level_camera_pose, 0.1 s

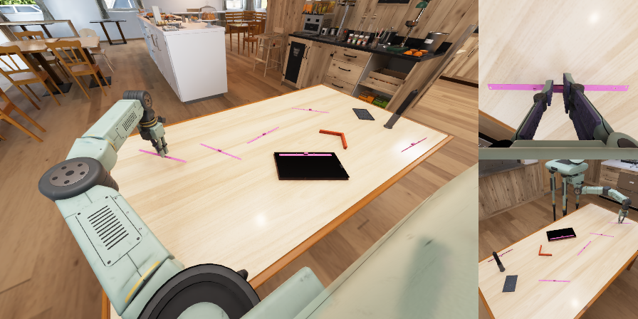R -364 501 553, -1 100 0, 95 1 -30, 17. Base. Head -30 45. Camera 575, 0 71 71, 100 0 0
R409625388499600500595501470017 B500500500 E500500

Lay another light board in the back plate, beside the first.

R420623388500600500588500452011
